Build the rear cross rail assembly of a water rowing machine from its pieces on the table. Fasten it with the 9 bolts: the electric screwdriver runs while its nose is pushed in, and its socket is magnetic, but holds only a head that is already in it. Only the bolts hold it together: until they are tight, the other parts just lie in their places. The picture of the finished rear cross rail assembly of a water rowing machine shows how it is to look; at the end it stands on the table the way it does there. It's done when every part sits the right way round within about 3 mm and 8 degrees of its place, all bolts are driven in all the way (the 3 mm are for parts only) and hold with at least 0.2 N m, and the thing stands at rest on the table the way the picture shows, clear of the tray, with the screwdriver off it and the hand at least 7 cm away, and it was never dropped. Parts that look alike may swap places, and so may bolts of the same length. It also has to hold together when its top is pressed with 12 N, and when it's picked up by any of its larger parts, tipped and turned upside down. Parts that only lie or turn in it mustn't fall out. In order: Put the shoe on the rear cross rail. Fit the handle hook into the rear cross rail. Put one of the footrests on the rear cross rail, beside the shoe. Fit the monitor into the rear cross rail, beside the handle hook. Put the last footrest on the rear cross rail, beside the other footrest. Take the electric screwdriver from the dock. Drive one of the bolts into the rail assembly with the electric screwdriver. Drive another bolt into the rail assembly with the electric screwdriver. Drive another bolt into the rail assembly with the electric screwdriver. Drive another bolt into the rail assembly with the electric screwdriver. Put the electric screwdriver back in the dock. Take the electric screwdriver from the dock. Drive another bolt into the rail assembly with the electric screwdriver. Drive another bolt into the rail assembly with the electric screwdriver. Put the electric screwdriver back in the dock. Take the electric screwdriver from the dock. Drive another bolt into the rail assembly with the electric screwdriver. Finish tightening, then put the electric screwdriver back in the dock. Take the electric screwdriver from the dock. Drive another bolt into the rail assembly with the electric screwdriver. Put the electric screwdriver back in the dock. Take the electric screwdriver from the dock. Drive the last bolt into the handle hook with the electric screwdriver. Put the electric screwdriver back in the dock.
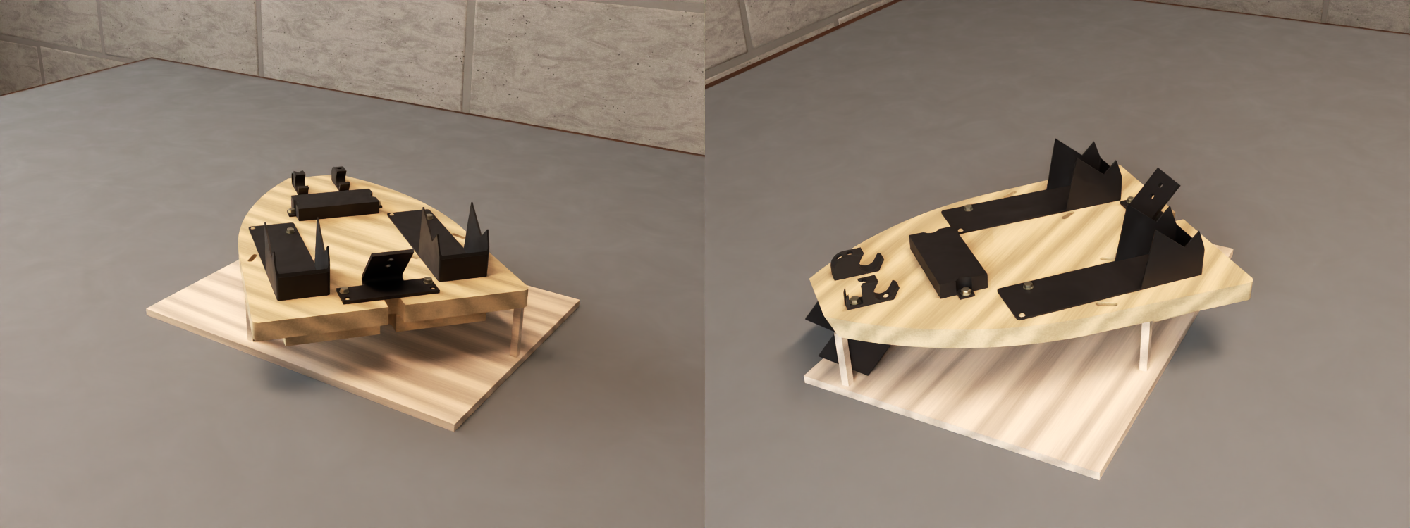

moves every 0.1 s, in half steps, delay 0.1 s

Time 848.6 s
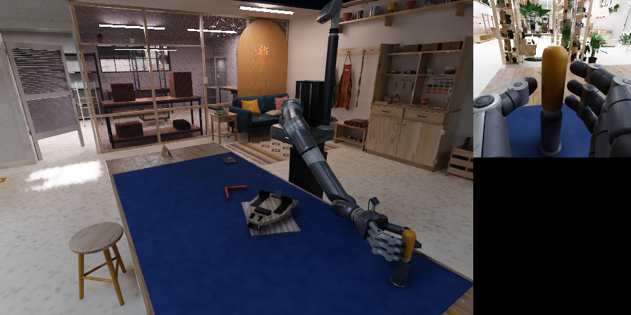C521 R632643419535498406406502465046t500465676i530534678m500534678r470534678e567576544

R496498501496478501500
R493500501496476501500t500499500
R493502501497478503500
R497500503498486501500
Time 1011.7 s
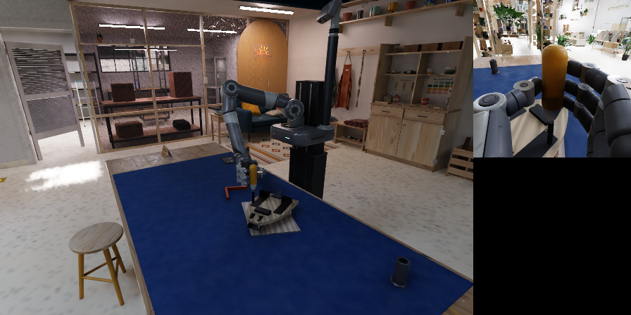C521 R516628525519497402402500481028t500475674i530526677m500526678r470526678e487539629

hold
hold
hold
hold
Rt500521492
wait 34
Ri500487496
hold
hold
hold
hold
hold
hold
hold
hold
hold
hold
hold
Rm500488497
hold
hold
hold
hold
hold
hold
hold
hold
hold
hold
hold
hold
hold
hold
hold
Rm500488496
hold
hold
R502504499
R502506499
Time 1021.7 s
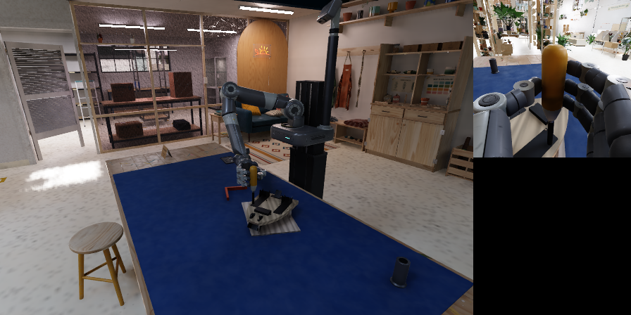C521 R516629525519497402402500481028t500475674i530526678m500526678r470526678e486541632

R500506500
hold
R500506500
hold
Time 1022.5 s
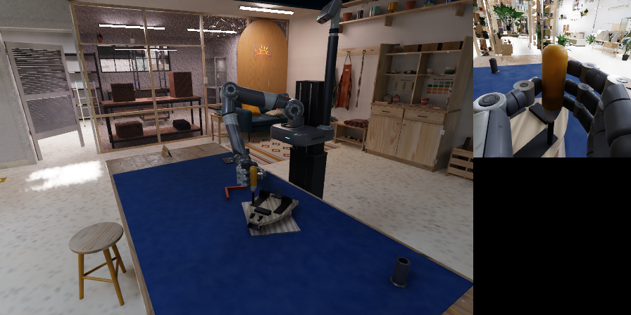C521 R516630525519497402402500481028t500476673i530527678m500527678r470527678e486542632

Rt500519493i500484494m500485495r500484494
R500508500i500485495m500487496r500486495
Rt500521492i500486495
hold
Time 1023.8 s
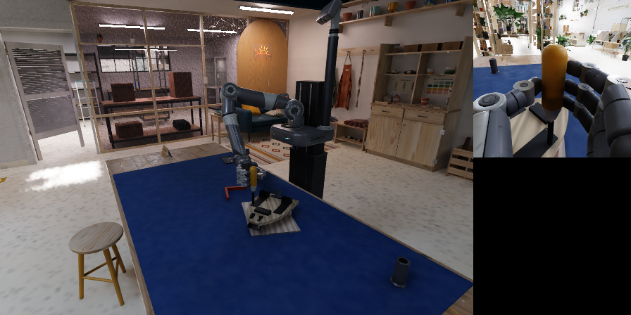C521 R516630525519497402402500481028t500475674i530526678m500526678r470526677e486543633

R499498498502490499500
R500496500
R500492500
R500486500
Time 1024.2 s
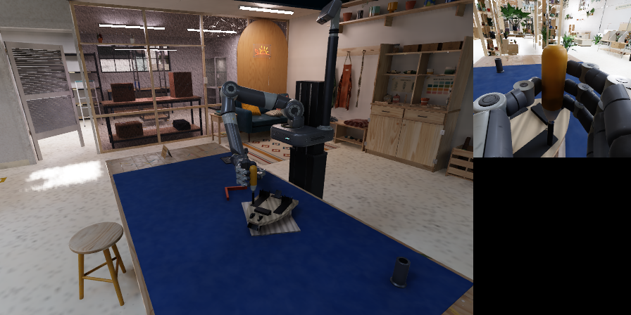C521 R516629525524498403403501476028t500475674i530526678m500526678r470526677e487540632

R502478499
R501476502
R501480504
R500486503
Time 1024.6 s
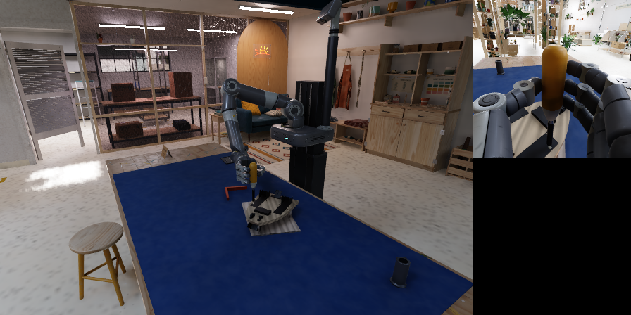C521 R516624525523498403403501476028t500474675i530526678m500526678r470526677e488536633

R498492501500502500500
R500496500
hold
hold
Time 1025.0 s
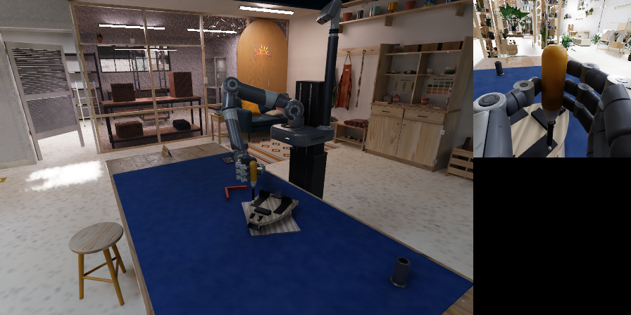C521 R516623525523498403403501477028t500474675i530526678m500526678r470526677e488535633

hold
hold
hold
hold
hold
hold
hold
hold
hold
hold
Rr500487496
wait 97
Rr500488497
Rm500487496
hold
Rr500487496
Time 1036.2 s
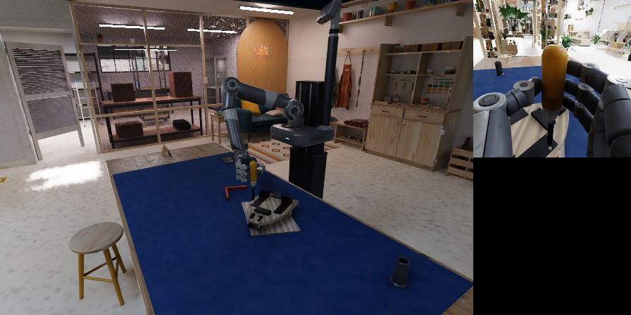C521 R516624525523498403403501477028t500475674i530526678m500526678r470526678e488535633

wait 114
R498496501
R495490504498498501500
R489486512
R478486526500498503500
R462490542502498506500
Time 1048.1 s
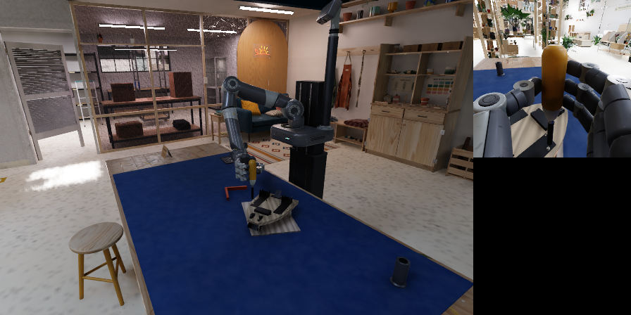C521 R514622527524498403403500476028t500474674i530526678m500526678r470526678e489532636

R449496558505496506500
R442506568508496506500
R443512576509496505500
R448516579511496504500
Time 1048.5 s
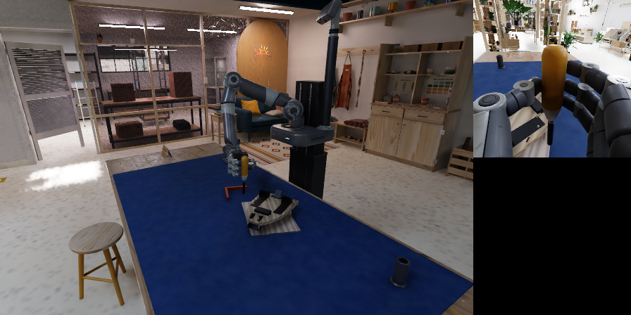C521 R503622541526504403403496474028t500475674i530526678m500526678r470526678e492526643

R451516579512498505500
R456518578512498505500
R458520581514498504500
R461524584515498503500
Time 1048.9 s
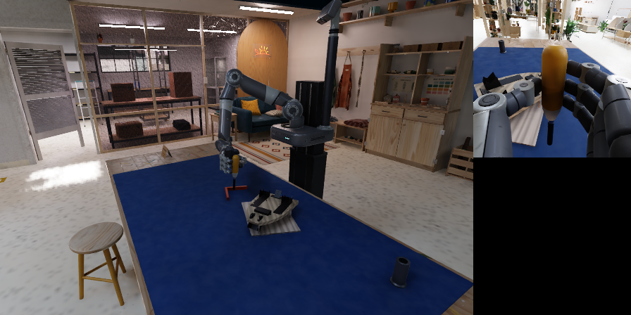C521 R493626556527512405404496472028t500475674i530526678m500526678r470526678e494523649

R465524586514498501500e506492516
R470524587514498501500
R476522587517498502500
R479522590518498500500
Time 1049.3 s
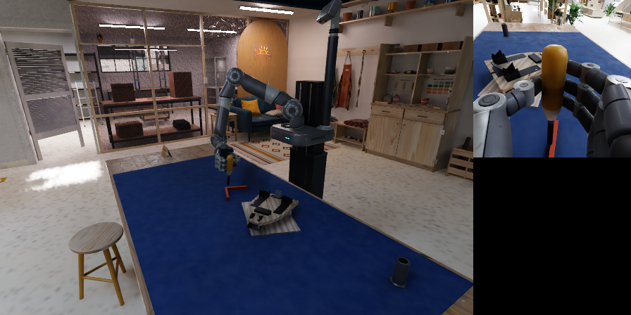C521 R486631576528524407404497471028t500475674i530526678m500526678r470526678e495521654

R480522592518498500500
R480522592517500499500
R483520592517500499500
R486518592518500500500
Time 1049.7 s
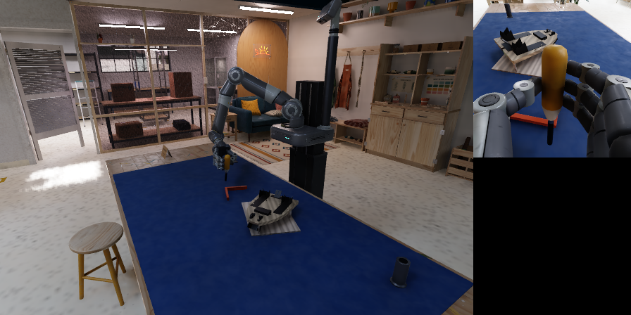C521 R481637597529536411405502470028t500475674i530526678m500526678r470526678e497519659

R490518589517500499500
R493516589519502498500
R494516593519502498500
R495514595519502498500
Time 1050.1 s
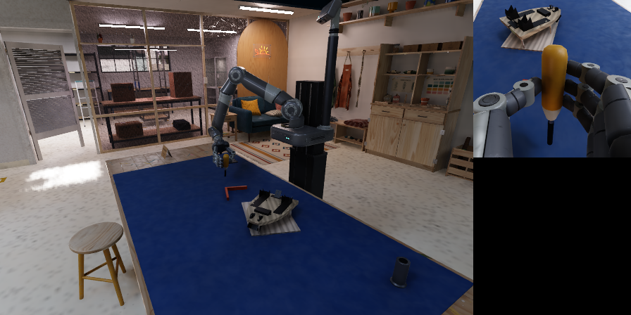C521 R478642620528549417404508472028t500475674i530526678m500526678r470526678e499518664

R498514592520502496500e502498506
R501512592520502496500
R505512591519502495500
R508512595519502495500
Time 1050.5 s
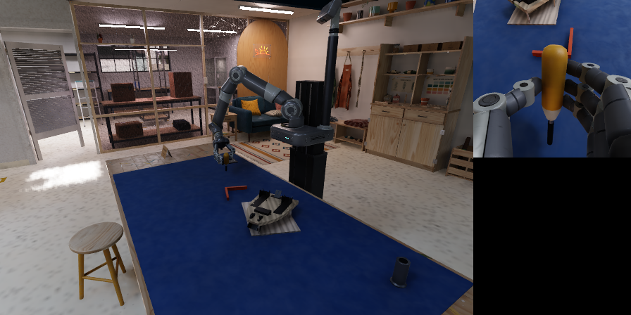C521 R478645641528560425404514475028t500475674i530526678m500526678r470526678e500518667

R509512596519502495500
R511510595519504495500
R514508592519504495500
R517506590519504495500
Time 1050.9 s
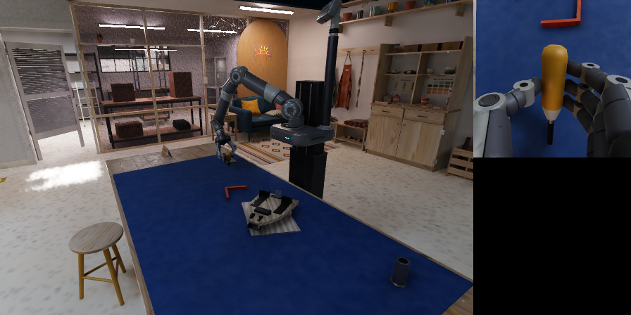C521 R481648663529568433404522481028t500475674i530526678m500526678r470526678e501519672

R519508586519502495500
R517512574517502496500
R513516554513502497500
R509518536507502496500e491516502
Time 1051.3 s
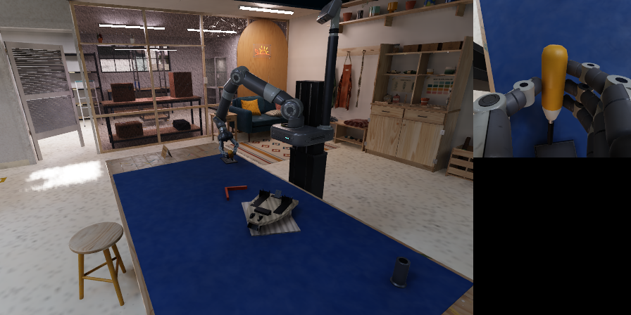C521 R484650680530575441405527486028t500475674i530526678m500526678r470526678e502520674

R505516519
R502512506503500500500
R500506500
hold
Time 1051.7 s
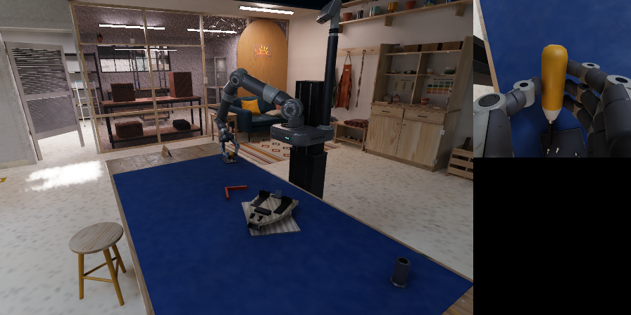C521 R486655685530577443405529488028t500475674i530526678m500526678r470526678e500523675

hold
R500498500
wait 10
Rr500486496
hold
hold
hold
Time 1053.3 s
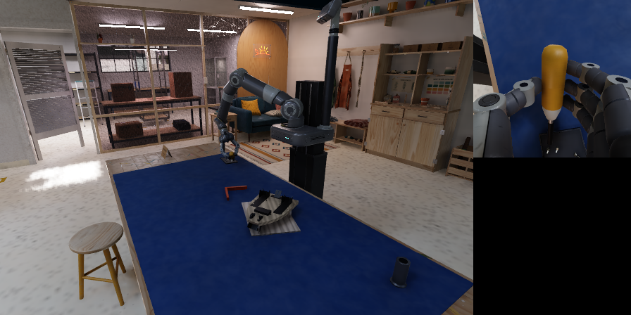C521 R485655685530577443405528488028t500475674i530526677m500526678r470526678e500523675

Ri500488496
hold
hold
hold
hold
hold
hold
hold
hold
hold
hold
hold
Ri500488497
hold
hold
hold
hold
hold
hold
hold
hold
hold
hold
hold
hold
hold
hold
Rr500486495
hold
hold
hold
hold
hold
hold
hold
hold
hold
hold
hold
hold
hold
hold
hold
hold
hold
hold
hold
hold
hold
hold
hold
hold
hold
hold
hold
hold
hold
hold
hold
hold
hold
hold
hold
hold
hold
hold
hold
hold
hold
hold
hold
hold
hold
hold
hold
hold
hold
hold
hold
hold
hold
hold
hold
hold
hold
hold
hold
hold
hold
hold
Ri500487496
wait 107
R495502504502504499500
R486506511502512496500
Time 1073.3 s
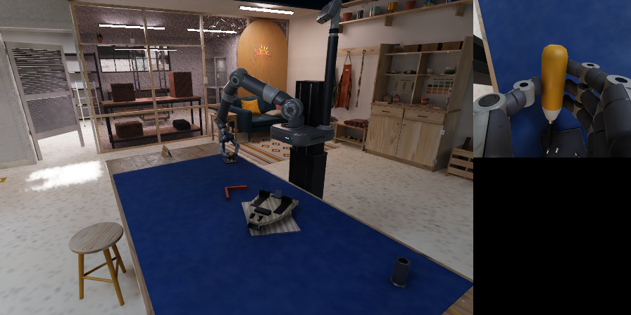C521 R485655685530577443405529488028t500475674i530526678m500526678r470526678e500523675

R483510517501516494500
R491510518500510497500
R500508513
R501504507
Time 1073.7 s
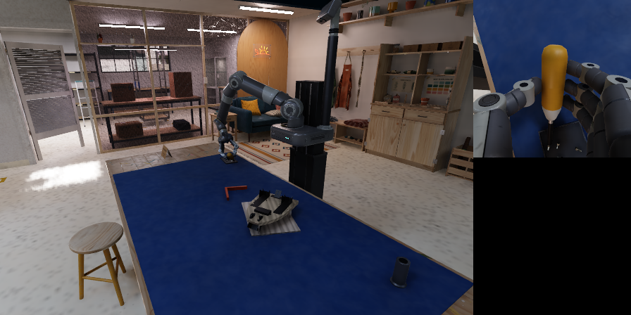C521 R483657688528576441405531496028t500475674i530526678m500526678r470526678e499527678

R501500507
R502498509m500488496r500487496
R502498509
R503498510
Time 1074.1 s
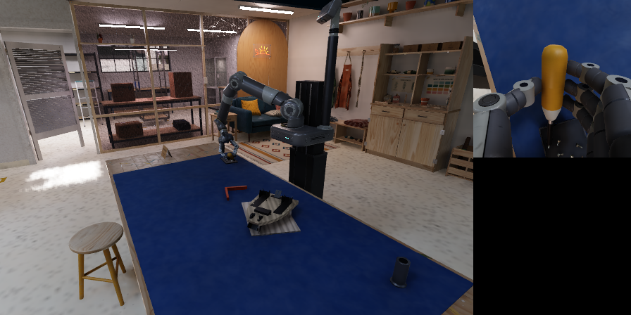C521 R483657690527576441405531496028t500474675i530526678m500526678r470525677e499528678

R503498510
R503500510
R502500509
R505500506500496500500
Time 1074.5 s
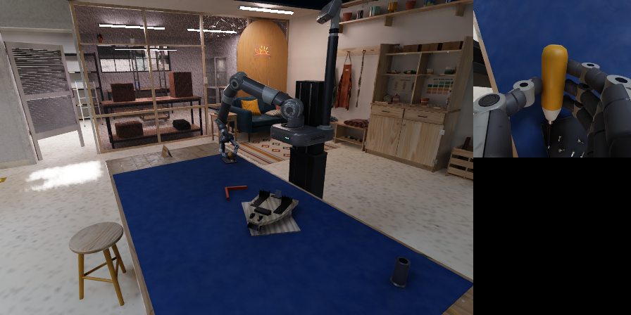C521 R484658692527576442405531496028t500474675i530526678m500526678r470525677e500528680

R511498504500488500500
R521498501500476500500
R526498500500472500500
R518498500500478500500
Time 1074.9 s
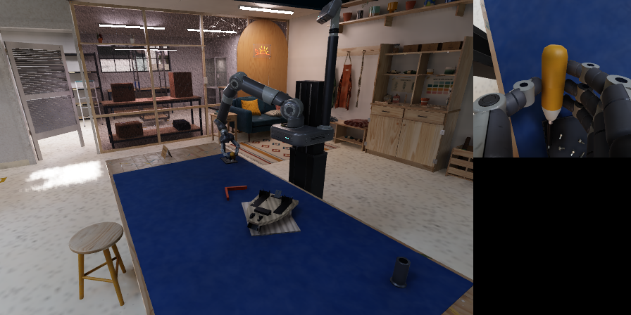C521 R488658693536577446407531482028t500474675i530526678m500526678r470525677e499528678

R511498504500486500500
R501500507
R496498511
R496498514
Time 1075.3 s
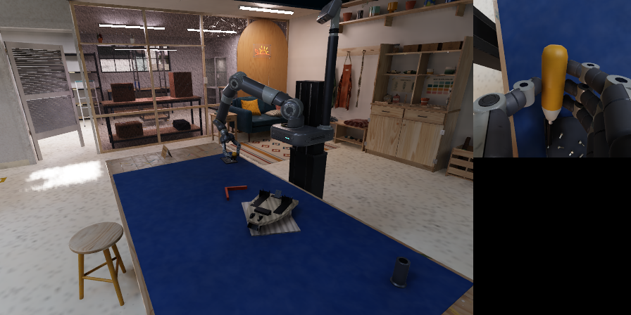C521 R489658694539577449408531476028t500474675i530526678m500526678r470525677e499528678

R496498517
R494498518
R492498519
R491498520
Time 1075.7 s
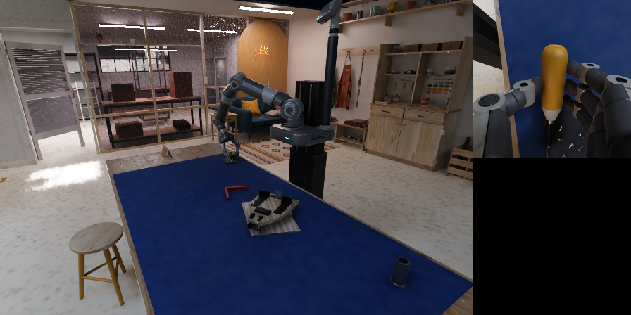C521 R488658698539576449408531476028t500474675i530526678m500526678r470526677e499530680

R491498520
R491498520
R492498519
R491498520
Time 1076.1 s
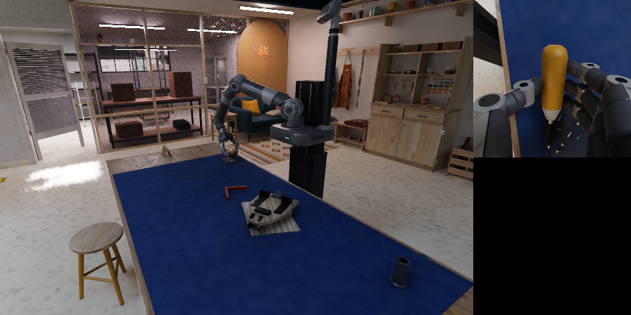C521 R485657703539576449408531476028t500474675i530526678m500526678r470526678e499533683

R491498520
R491498520
R491500520
R492498519
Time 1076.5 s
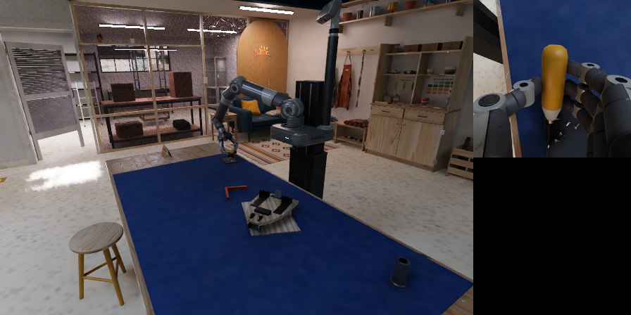C521 R483657707539576449408531476028t500474675i530526678m500526678r470526678e499536686

R495498519
R494498518
R493498516
R493498514
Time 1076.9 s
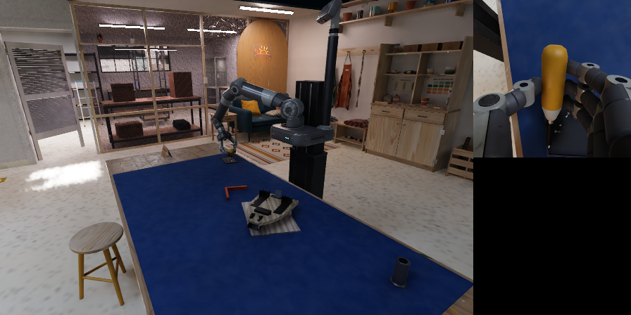C521 R482657712539576449408531476028t500474675i530526678m500526678r470526678e500539688

R496498511
R496498508
R494498505500504500500
R483498504500514500500
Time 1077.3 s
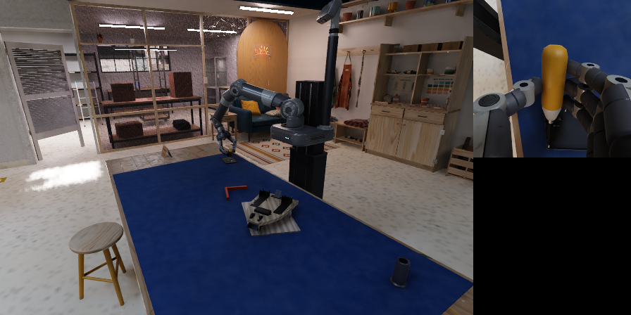C521 R481657713539576448408531477028t500474675i530526678m500526678r470526678e500540689

R474498506500526500500
R469498507500532500500
R472498507500528500500
R486496501500516500500
